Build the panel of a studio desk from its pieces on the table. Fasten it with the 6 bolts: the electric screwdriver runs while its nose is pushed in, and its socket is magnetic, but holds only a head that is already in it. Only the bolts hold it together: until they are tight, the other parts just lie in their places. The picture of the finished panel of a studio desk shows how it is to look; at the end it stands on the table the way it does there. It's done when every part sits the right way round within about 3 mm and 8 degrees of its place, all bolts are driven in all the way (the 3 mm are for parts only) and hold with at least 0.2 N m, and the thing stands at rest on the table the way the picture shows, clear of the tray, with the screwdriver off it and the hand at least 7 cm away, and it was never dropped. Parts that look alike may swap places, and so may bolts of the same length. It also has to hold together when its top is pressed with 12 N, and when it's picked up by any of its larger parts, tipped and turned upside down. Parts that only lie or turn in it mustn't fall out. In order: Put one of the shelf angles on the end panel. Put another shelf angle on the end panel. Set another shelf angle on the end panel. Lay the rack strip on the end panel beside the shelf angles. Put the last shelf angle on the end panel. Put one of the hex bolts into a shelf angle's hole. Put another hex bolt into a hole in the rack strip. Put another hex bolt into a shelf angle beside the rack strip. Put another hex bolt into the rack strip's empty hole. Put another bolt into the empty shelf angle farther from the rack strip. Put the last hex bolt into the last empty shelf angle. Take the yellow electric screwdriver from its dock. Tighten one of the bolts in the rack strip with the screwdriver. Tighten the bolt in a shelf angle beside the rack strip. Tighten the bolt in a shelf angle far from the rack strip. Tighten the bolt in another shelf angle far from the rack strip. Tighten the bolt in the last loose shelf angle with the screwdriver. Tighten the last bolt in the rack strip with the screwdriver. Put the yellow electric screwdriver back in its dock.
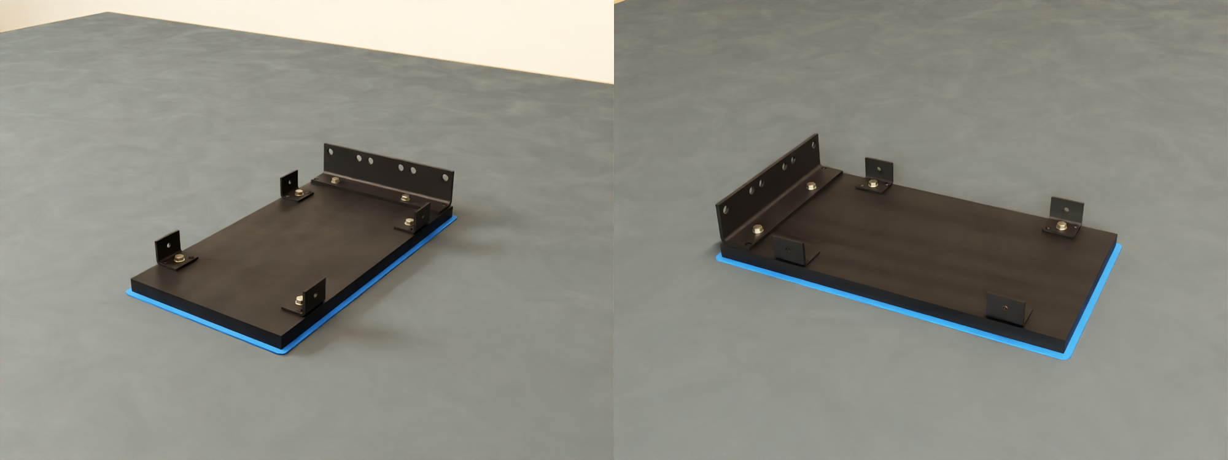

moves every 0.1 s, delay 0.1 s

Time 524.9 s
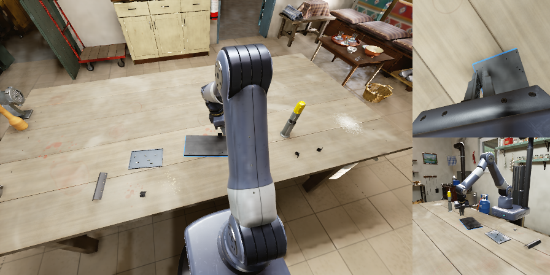C552 R524661384531595494493495400009e520548326

R520500487501514516500
R520500488503516518500
R520500488505518520500
R520499489507520520500
R521498489508521519500
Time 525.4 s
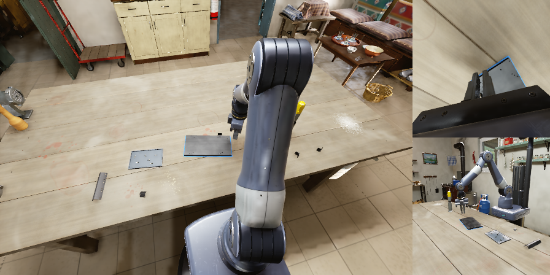C552 R537662376496600493466492406009e535543321

R522497489509522518505
R523498490510524516500
R524498492510524513497
R525498492510525511500
R525497491510526509500
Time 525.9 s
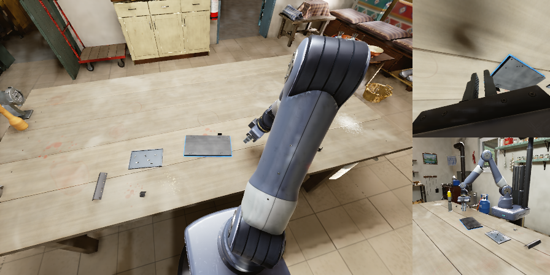C552 R549661371467592519432491427011e549539312

R528498489510527507500
R530499488510527505500
R532499488509527502500
R533499488507527500504
R534501487505527499500
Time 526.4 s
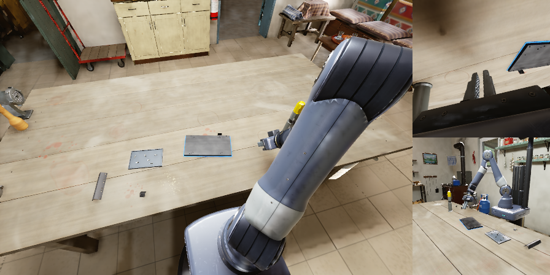C552 R565660366474582552406491468011e557537304

R536501486504527497500
R536499486502525496497
R535498485500523496500
R533500485500520497500
R531501486499517498500
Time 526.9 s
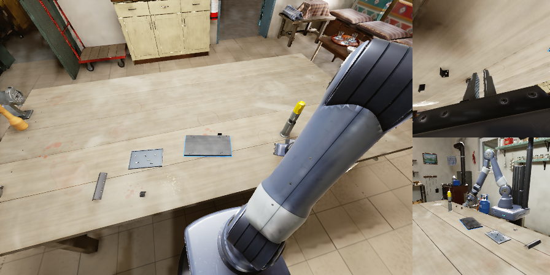C552 R585660359507578562401497515012e559536299

R531502486499515498500
R530502488500513498500
R528503489500511499504
R522504494499507499500
R514509502499503499497
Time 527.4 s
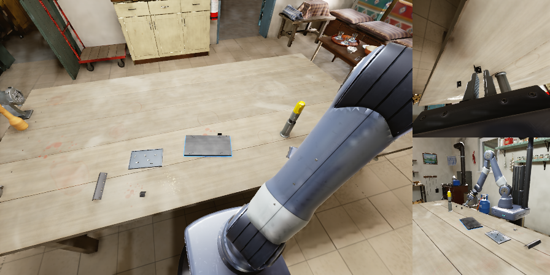C552 R601661351525578557409499541016e563537297

R507511506500501500500
R503506504
hold
hold
R499500500
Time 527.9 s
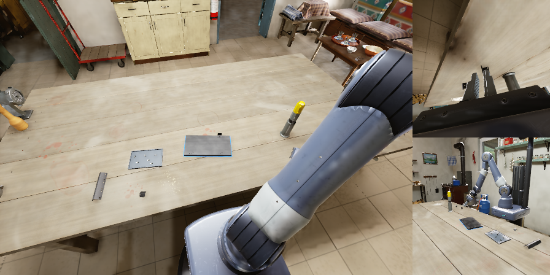C552 R605665353527579556410500543013e567540300

hold
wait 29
R500500500
R501504503
R502508505
R502509506
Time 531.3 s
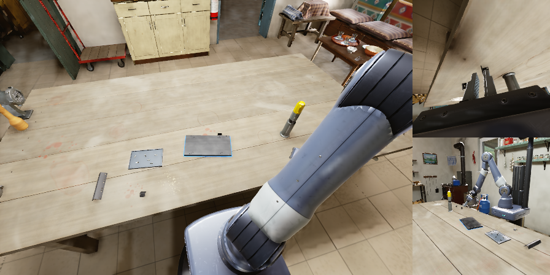C552 R606666353527579556410500543013e568540301

R503508507
R503507507
R503506506
R502505504
R501503503
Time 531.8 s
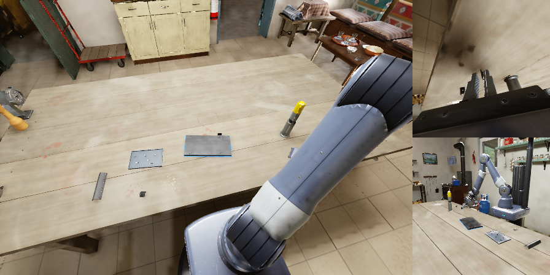C552 R607670357527579556410500543013e571544305

hold
R500501501
R501500500
hold
hold
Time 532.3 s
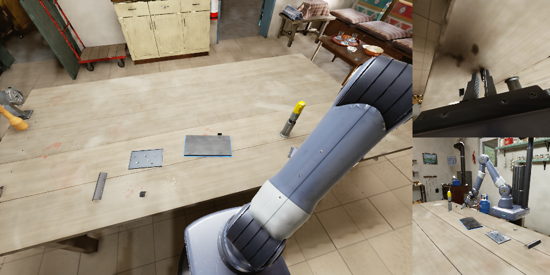C552 R608671358527579556410500543013e572545307

hold
R499500500
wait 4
R500500500500500500487
hold
hold
R500499499
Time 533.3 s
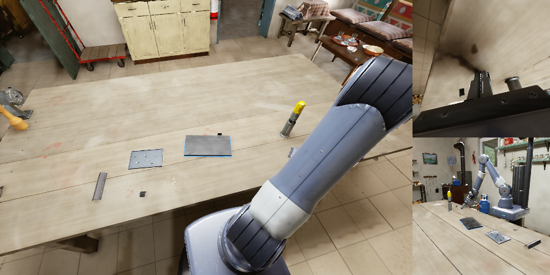C552 R608671358527579556410500543002e572545307

hold
hold
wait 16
R499495500
R499489500
R493483502501498499500
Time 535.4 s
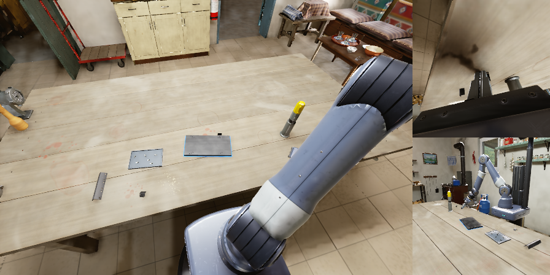C552 R608671358527579556410500544001e571545306

R485480504502496499500
R476481507502493499500
R468484510503491499500
R463487511504488501500
R462490511504486503500
